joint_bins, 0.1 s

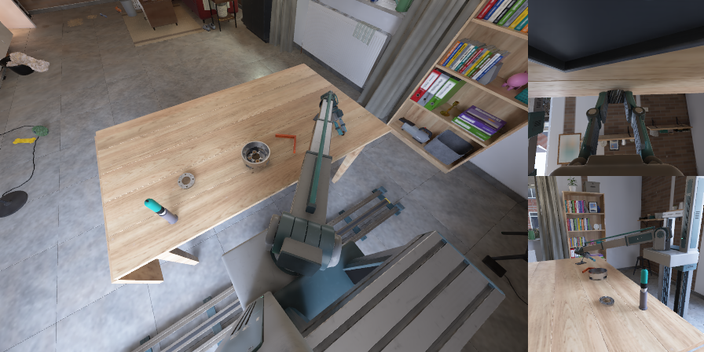R joints 48 78 257 241 -44 -109 -57, 489 -720 22, -80 -8 -59, 10 -99 0, 26. Torso joints 630. Base. Camera 14 136 844, 45 -26 -85, -50 -87 0

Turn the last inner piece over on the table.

128 128 128 128 127 128 128 96 128 128 128 128
